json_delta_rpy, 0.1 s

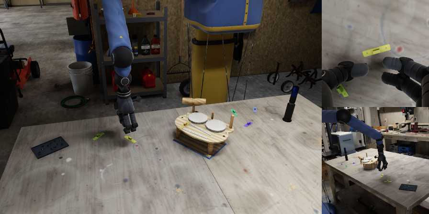R 626 -767 72, 0 0 -100, 96 29 0, 23, tips 0 -23 159, 15 22 160, -15 22 160. Base. Camera 1686 -843 793, -84 20 -50, 23 97 0

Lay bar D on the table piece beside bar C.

{"arm": {"position": {"x": 0.0, "y": 1.7, "z": -9.5}}}
